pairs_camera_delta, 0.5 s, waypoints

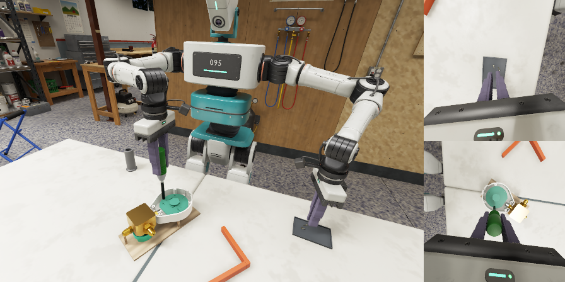R -158 80 607, -4 89 46, -34 42 -84, 33. L 318 250 620, -4 89 46, 19 -44 88, 10. Base. Camera 540, 4 -89 -45

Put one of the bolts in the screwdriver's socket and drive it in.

R: position x=+0 y=+5 z=+3 rotation rx=-0.1 ry=+0.0 rz=+0.0 grip=-33 | L: position x=+0 y=+1 z=+0 | base forward=+0 left=+0 turn_left=+0.0
